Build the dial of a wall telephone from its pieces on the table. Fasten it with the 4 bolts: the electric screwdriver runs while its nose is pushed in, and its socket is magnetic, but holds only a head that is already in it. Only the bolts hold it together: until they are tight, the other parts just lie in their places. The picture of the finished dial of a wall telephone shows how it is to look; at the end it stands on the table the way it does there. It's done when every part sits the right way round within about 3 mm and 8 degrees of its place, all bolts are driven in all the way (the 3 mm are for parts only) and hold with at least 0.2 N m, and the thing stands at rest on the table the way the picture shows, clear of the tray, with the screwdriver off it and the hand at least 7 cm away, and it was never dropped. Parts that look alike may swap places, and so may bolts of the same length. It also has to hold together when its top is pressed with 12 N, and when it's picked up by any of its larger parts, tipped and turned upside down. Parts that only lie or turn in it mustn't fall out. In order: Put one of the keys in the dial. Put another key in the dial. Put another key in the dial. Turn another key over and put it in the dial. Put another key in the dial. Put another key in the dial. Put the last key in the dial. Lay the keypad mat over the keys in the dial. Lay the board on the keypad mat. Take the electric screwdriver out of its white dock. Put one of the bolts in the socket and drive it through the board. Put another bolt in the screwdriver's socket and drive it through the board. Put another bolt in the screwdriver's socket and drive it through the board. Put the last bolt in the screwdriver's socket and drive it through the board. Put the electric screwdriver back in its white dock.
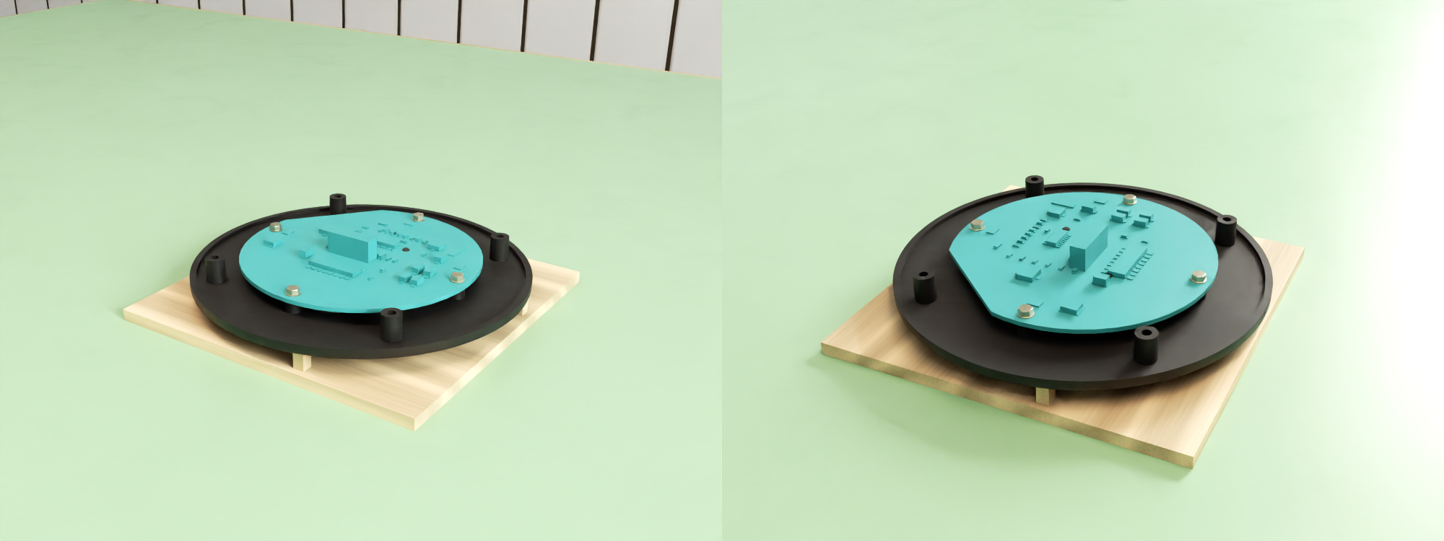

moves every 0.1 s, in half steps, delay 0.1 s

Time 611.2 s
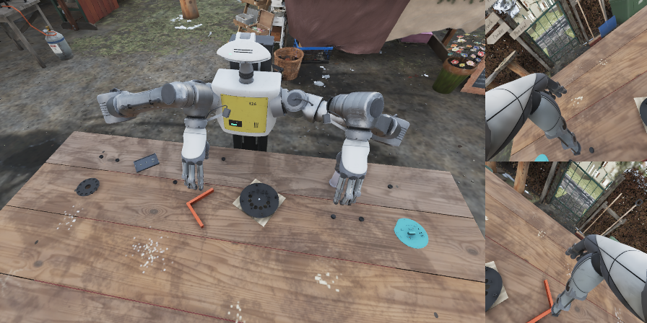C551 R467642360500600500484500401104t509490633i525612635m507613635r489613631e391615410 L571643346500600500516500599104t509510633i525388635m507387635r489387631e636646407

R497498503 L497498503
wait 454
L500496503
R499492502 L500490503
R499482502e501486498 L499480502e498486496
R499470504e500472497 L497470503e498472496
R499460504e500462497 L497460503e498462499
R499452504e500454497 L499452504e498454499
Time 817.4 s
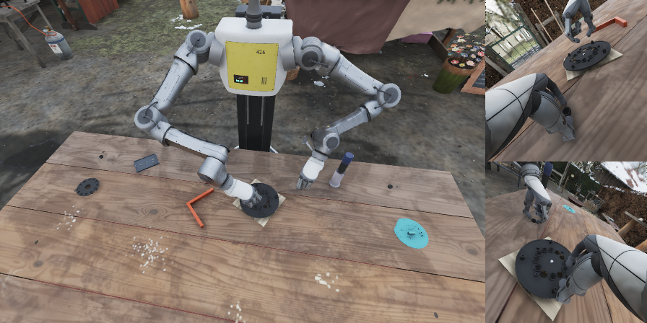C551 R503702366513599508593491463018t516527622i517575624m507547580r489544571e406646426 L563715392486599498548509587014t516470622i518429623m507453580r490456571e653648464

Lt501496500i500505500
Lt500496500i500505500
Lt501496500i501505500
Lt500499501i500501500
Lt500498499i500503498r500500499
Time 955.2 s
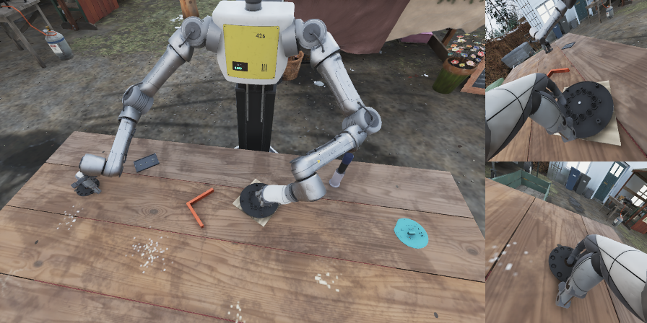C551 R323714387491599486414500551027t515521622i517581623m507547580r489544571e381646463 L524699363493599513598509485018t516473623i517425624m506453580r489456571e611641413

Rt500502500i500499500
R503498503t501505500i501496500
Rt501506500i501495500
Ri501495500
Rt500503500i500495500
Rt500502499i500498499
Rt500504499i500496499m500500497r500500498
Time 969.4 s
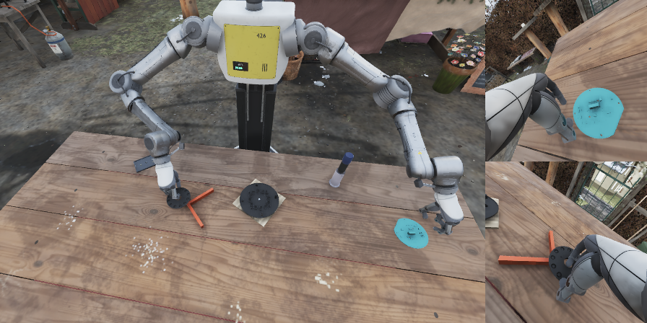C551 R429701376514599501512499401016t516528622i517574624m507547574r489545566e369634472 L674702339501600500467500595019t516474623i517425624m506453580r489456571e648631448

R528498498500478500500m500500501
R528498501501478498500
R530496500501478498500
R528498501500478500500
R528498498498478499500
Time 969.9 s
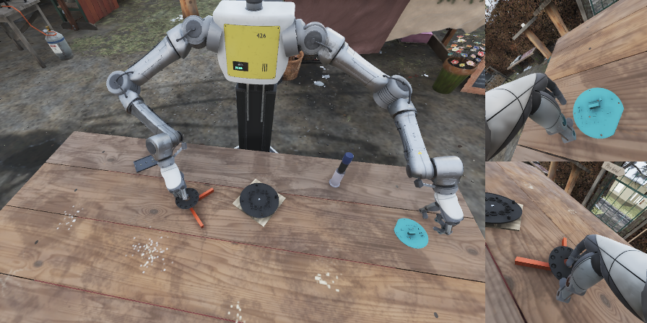C551 R436701376514599504530500404016t516528622i517574624m507547574r489545566e370630466 L674702339501600500467500595019t516474623i517425624m506453580r489456571e648631448

R527498497498480499500
R527498497500480500500
R527498497500478500500
R528498498500478500500
R528498498500478500500t500502500r500499501
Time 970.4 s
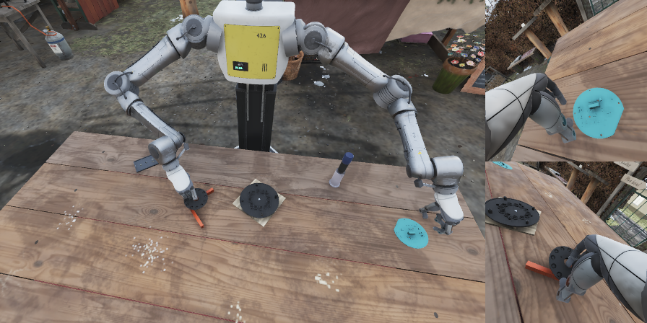C551 R445702374512599507550500413016t516528622i517574623m507547574r489545566e372627458 L674702339501600500467500595019t516474623i517425624m506453580r489456571e648631448

R527500500500480500500i500498500m500500501
R527500500500480500500
R527498500500478500500t500501500i500499500r500500501e516476461
R527496500500478500500m500500501
R525496498500478500500m500500502r500500502
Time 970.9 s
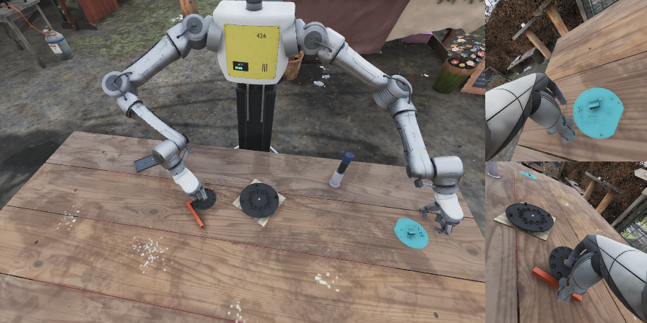C551 R452702374510599509566500425016t516528622i517573624m507547575r489544567e376622450 L674702339501600500467500595019t516474623i517425624m506453580r489456571e648631448

R527498500500478500500
R527496500498480499500
R527498500500480500500m500500501r500500501
R530498500500478500500
R530496500500478500500m500500501
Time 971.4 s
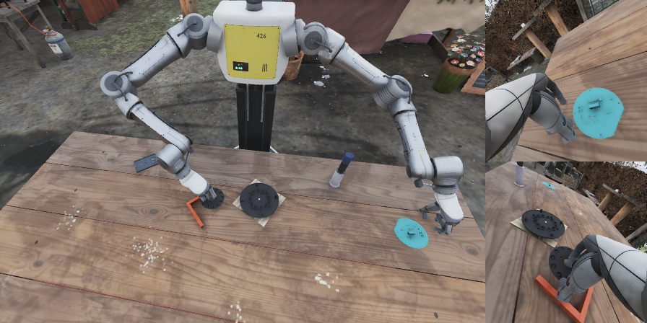C551 R460702373509599510579499439016t516528622i517573624m507547577r489544569e380618442 L674702339501600500467500595019t516474623i517425624m506453580r489456571e648631448

R530498500500478500500
R530498500500478500500
R530498500500478500500
R528498498500480500500
R530498500500480500500
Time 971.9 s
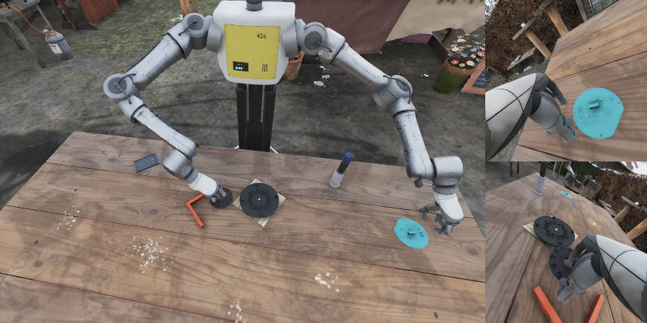C551 R468702372506599512590500456016t516528622i517573624m507547578r489544569e387617434 L674702339501600500467500595019t516474623i517425624m506453580r489456571e648631448

R528500498500478500500
R528500498500478500500m500500501r500500501
R530498500500480500500
R530498500500480500500e537504474
R531500501500478500500
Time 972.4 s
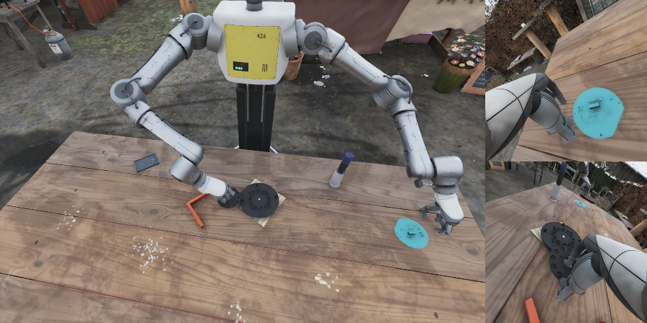C551 R476702371504599513597500474016t516528622i517573624m507547579r489544570e394619428 L674702339501600500467500595019t516474623i517425624m506453580r489456571e648631448

R531500501500478500500
R530498500500480500500
R528498498498480499500
R530500500498478499500
R531500501500478500500
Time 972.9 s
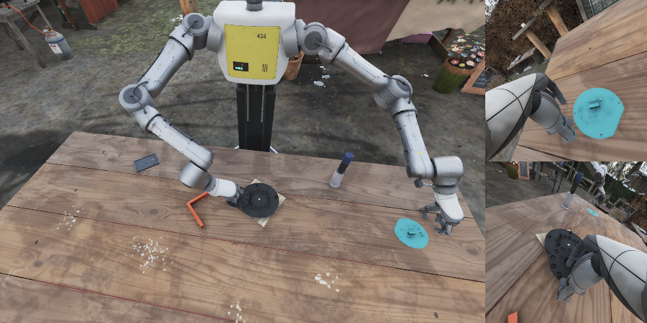C551 R484702371502599513600499494016t516528622i517573624m507547579r489544570e403621423 L674702339501600500467500595019t516474623i517425624m506453580r489456571e648631448

R533500499500478500500
R533500499500480500500
R531502501500480500500
R531502501499478502500
R533500499499478502500e558502479
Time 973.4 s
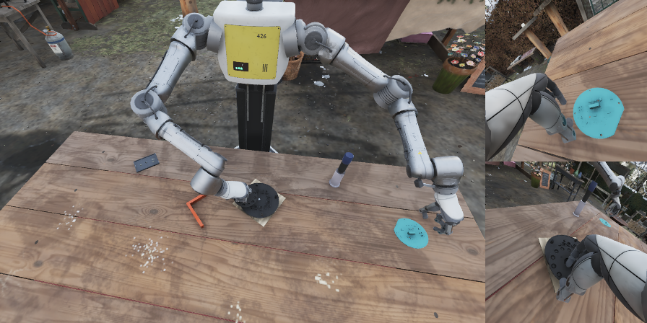C551 R493703370499599513599499513016t516528622i517573624m507547579r489544570e415624418 L674702339501600500467500595019t516474623i517425624m506453580r489456571e649631448

R537498498500478500500
R540500497500480500500
R542504497498480499500
R538506499497486500500
R531506501499492502500
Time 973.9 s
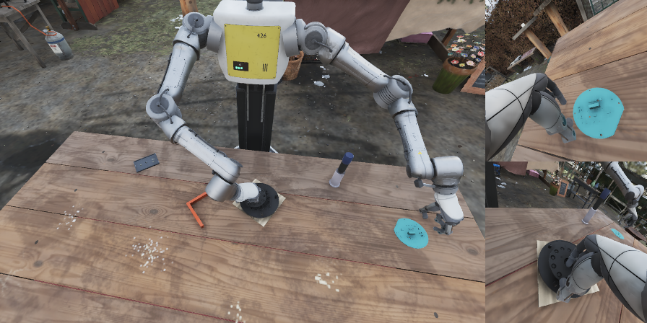C551 R503704369497599513594499533016t516528622i517573624m507547579r489544570e430625414 L674702339501600500467500595019t516474623i517425624m506453580r489456571e648631448

R517504502
hold
R499498502
hold
hold
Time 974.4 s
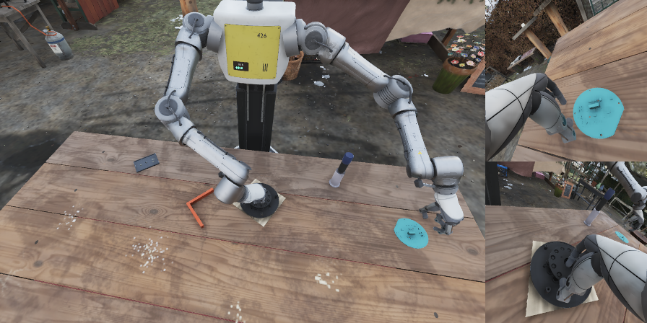C551 R508706368496599512593500536016t516528622i517573624m507547579r489544570e435626413 L674702339501600500467500595019t516474623i517425624m506453580r489456571e648631448

hold
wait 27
R499500502498498499500
R499504502496498499500
R499508504494498500500
R499508504496498505500
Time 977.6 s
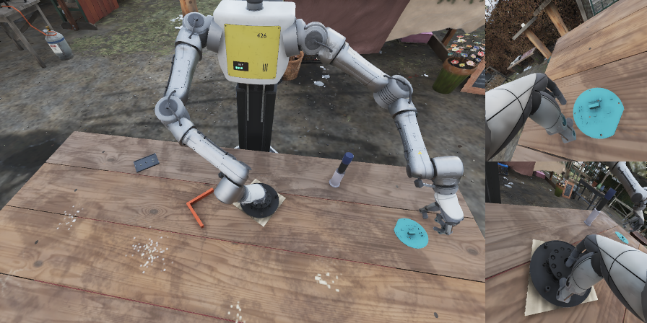C551 R508706368496599510593500537016t516528622i517573624m507547579r489544570e435626413 L674702339501600500467500595019t516474623i517425624m506453580r489456571e648631448

R500504506
R502500504e512494495
R499500502
hold
R497500503
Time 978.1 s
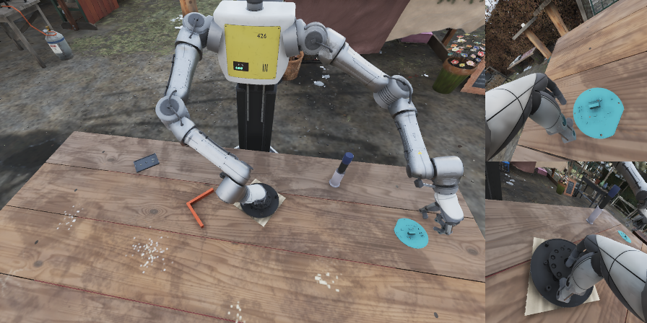C551 R508708368494599509593502538016t516528622i517573624m507547579r489544570e436625413 L674702339501600500467500595019t516474623i517425624m506453580r489456571e649631448

R496500502
R497500500
R502498501
hold
R499498504
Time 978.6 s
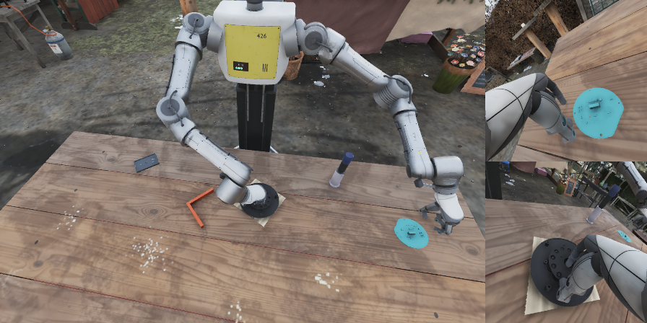C551 R508708368494599509593502538016t516528623i517573624m507547579r489544570e437626413 L674702339501600500467500595019t516474623i517425624m506453580r489456571e649631448

hold
R496498502
hold
R499500502
R500500503500500497500
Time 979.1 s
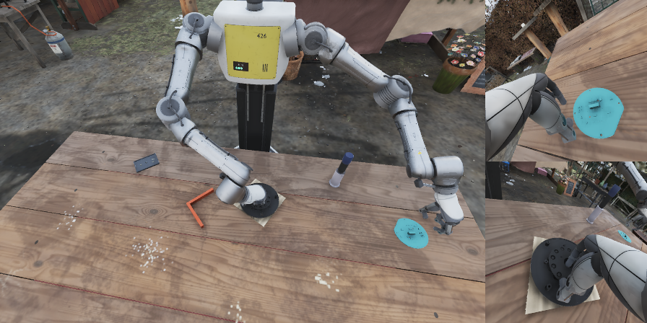C551 R508708368494599509593502538016t516528623i517573624m507547579r489544570e436626413 L674702339501600500467500595019t516474623i517425624m506453580r489456571e649631448

R499500504501500496500
R497502503501500496500
R497502503501500496500
R499502502501500496500
hold
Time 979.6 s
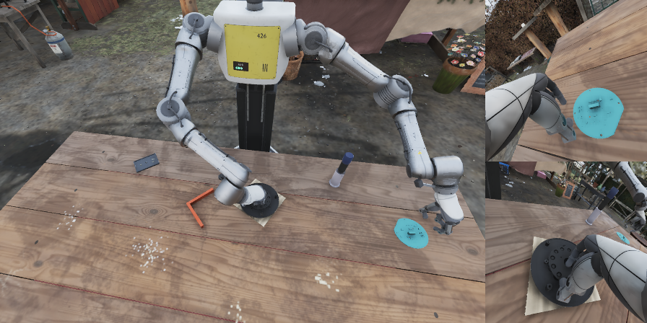C551 R508709368497599510593499538015t516528622i517573624m507547579r489544570e436627413 L674702339501600500467500595019t516474623i517425624m506453580r489456571e649631448

hold
hold
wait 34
R499498502500502503500
R500492503503502508500
R500490503505502510500
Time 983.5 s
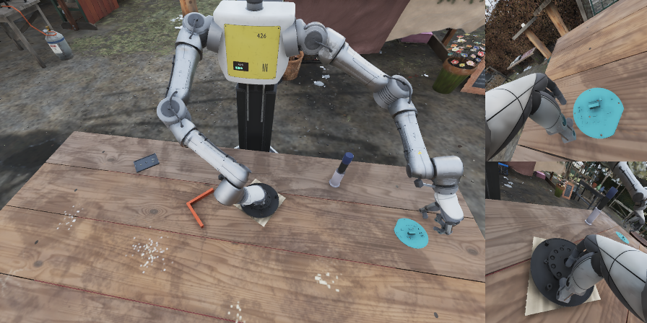C551 R508709368497599511593499537015t516529622i517573624m507547579r489544570e437627413 L674702339501600500467500595019t516474623i517425624m506453580r489456571e648631448

hold
hold
R496498505
R497500503
R500500500
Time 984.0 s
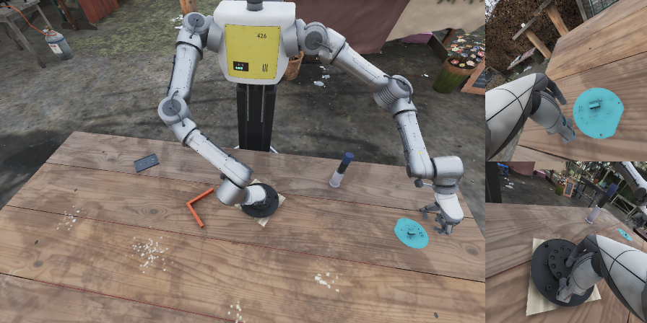C551 R507708368493599513593502536015t516529622i517573624m507547579r489544570e438626412 L674702339501600500467500595019t516474623i517425624m506453580r489456571e649631448

R502500501
R502498504
R500498506
R496498505
hold
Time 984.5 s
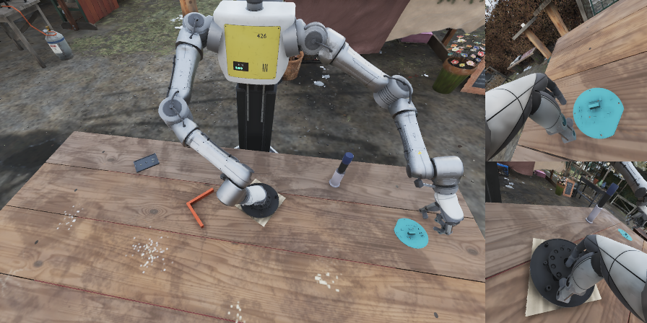C551 R508708368493599513593502536016t516528623i517573624m507547579r489544570e439626413 L674702339501600500467500595019t516474623i517425624m506453580r489456571e649631448

R499500502
hold
hold
R500498503500500497500
R497500503
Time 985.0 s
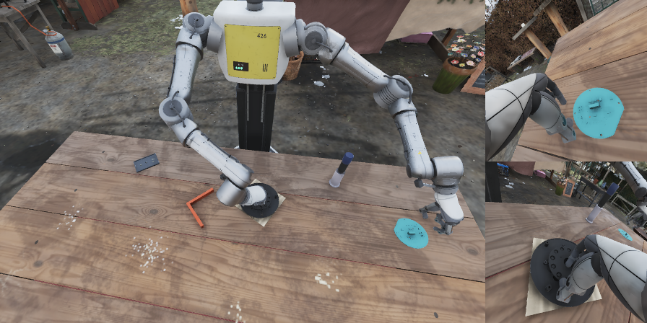C551 R508709368493599513593502537015t516528623i517573624m507547579r489544570e439626413 L674702339501600500467500595019t516474623i517425624m506453580r489456571e649631448

R497500503501500496500
R499502502502500494500
R499502502
hold
hold
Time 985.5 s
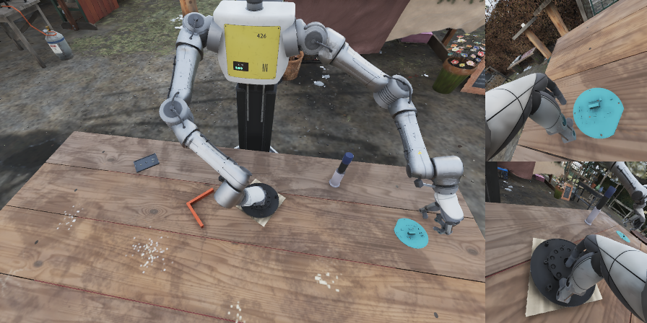C551 R508709368497599514593498537016t516528623i518573623m507547579r489544570e439628413 L674702339501600500467500595019t516474623i517425624m506453580r489456571e649631448

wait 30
R499498502500500503500t500500499
R500498503498500509500t500498500i500503500
R500496506495500512500t499494500i499506500m500500501r500500501
Rt499493500i499508501
R497496503497500503500t499493500i499508501
